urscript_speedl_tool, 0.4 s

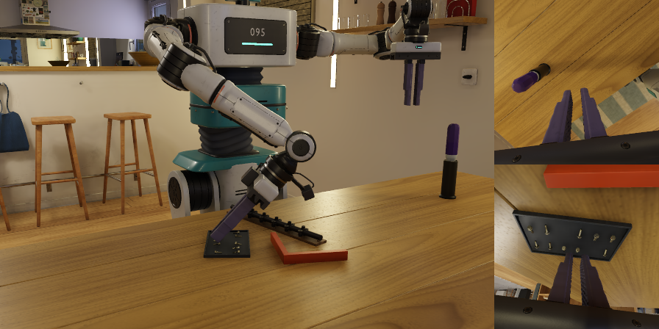R -62 348 942, -67 74 2, -3 0 -100, 13. L 480 92 1345, 0 100 0, -100 0 -2, 15. Base. Camera 379, 0 20 98, 100 0 0

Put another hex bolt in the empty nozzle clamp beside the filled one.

speedl(in_tool([0.008, -0.001, 0.011, 0.03, 0.00, 0.03]), a=5) # right
rq_move(229) # right
speedl(in_tool([0.000, 0.000, 0.000, 0.00, 0.00, 0.00]), a=5) # left
rq_move(225) # left
set_base([0.000, 0.000, 0.000])
